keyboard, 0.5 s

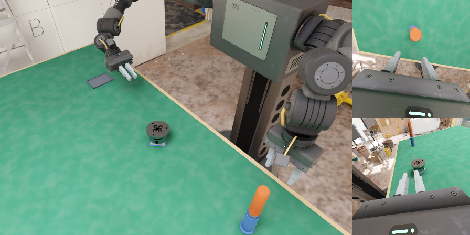R -182 648 887, 61 29 -74, -77 -1 -64, 17. L 261 561 376, 0 100 0, -62 0 78, 56. Base. Camera 827, 0 71 71, 100 0 0

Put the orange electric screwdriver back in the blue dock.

esc
